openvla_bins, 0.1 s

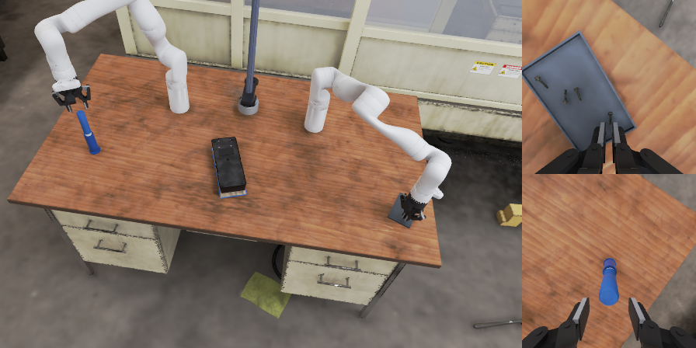R -718 -267 1590, -5 61 79, -93 26 -26, 50. L 585 165 1627, -5 61 79, 46 72 -52, 7. Camera 2151, 5 -61 -79

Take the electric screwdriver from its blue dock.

128 128 128 128 128 128 150 128 128 128 128 128 128 26
